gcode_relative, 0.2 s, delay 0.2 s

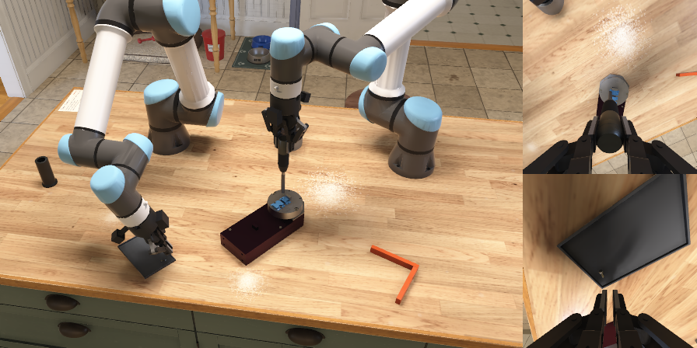R 582 -259 54, -20 29 -93, -94 -32 11, 8. L 371 26 274, 0 0 -100, 50 87 0, 30. Camera 1408 142 1025, -76 -13 -64, -16 99 -1

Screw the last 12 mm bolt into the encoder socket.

T1 G91 G1 X0.1 Y-1.3 Z0.4 A0.1 B-0.6 C0.5 S8.8
T2 G91 G1 X0.0 Y0.1 Z0.0 A0.0 B0.0 C0.0 S0.0
